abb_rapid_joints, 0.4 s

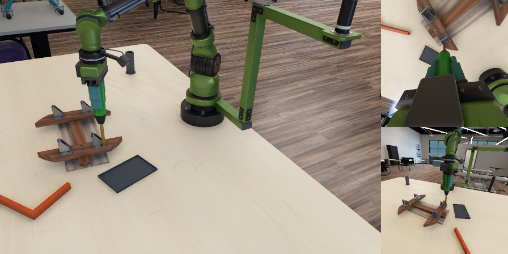R joints -36 19 -29 94 -14 83 11, 408 93 200, 0 0 -100, -50 -87 0, 33. Camera 602 977 674, -42 -74 -54, -88 47 3
MoveAbsJ [-35.8,19.3,-29.1,93.7,-13.6,82.6,10.7], vmax, fine, tool0;
g_MoveTo 33.4;

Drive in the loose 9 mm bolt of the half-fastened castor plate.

MoveAbsJ [-35.7,19.4,-29.0,94.3,-13.1,81.8,10.8], vmax, fine, tool0;
g_MoveTo 0.0;
